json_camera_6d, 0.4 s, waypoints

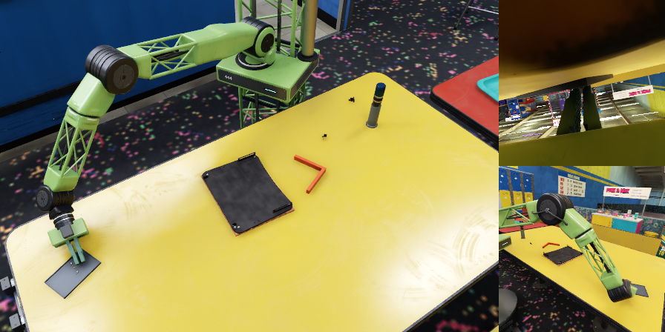R -533 314 1365, 44 87 -21, 88 -37 31, 7. Base. Camera 1971, -3 -68 -73
{"arm": {"position": [-0.533, 0.314, 1.365], "rotation": [-0.192, 0.317, 0.929, 0.876, -0.372, 0.308], "gripper": 0.007}, "base": [0.000, 0.000, 0.000]}

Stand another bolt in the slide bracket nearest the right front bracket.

{"arm": {"position": [-0.533, 0.312, 1.363], "rotation": [-0.193, 0.317, 0.929, 0.875, -0.373, 0.309], "gripper": 0.000}, "base": [0.000, 0.000, 0.000]}
